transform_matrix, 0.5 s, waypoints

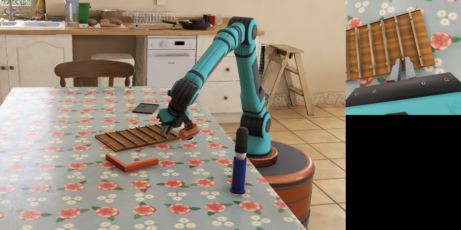R 827 143 795, -8 -54 -84, -99 14 1, 12. Base. Camera 1953 1412 1395, -65 -70 -30, -74 67 3
matrix: -0.117 -0.990 -0.082 0.827 -0.831 0.143 -0.538 0.143 0.544 0.005 -0.839 0.795; gripper: 0.012
base: 0.000 0.000 0.000

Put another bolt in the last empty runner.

matrix: -0.015 -1.000 -0.016 0.799 -0.929 0.020 -0.370 0.086 0.370 0.010 -0.929 0.826
